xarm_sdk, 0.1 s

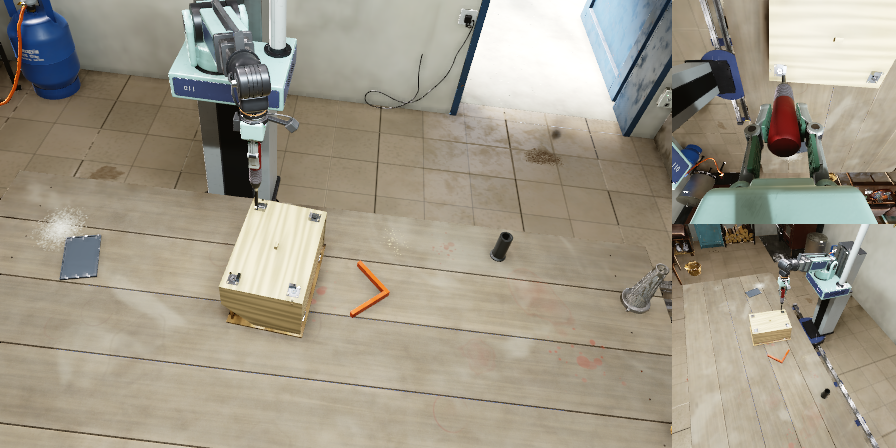R 520 210 348, -1 0 -100, 100 3 -1, 31. Base. Camera 1569 442 1339, -66 -1 -75, -10 99 8
arm.set_servo_cartesian([520.3, 210.1, 348.3, -179.7, -0.1, 91.6])
arm.set_gripper_position(277)
base.move(0.0, 0.0, 0.0)

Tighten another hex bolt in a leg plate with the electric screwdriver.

arm.set_servo_cartesian([521.5, 208.3, 345.3, -179.7, -0.1, 91.6])
arm.set_gripper_position(190)
base.move(0.0, -0.1, 0.0)
